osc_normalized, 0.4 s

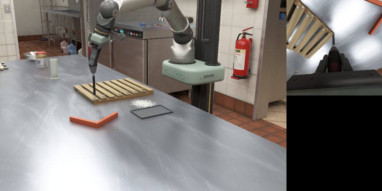R 697 280 192, 27 -21 -94, 63 78 0, 35. Base. Camera 1147 1540 455, -46 -84 -30, -88 48 0

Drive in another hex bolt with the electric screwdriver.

[0.015, -0.007, -0.034, 0.000, 0.000, 0.000, 0.54, 0.000, 0.000, 0.000]
